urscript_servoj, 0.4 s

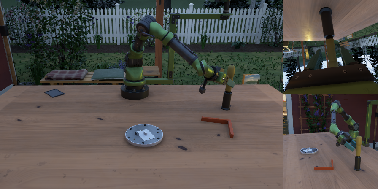R joints -11 44 44 100 35 51 -130, 214 465 150, -48 73 -48, -83 -55 -2, 60. Camera 1311 31 539, -92 1 -38, 1 100 0
servoj([-0.1962, 0.7648, 0.7759, 1.7379, 0.6096, 0.8859, -2.2652])
rq_move(92)

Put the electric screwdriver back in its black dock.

servoj([-0.1192, 0.6705, 0.7887, 1.7327, 0.5477, 1.0194, -2.2400])
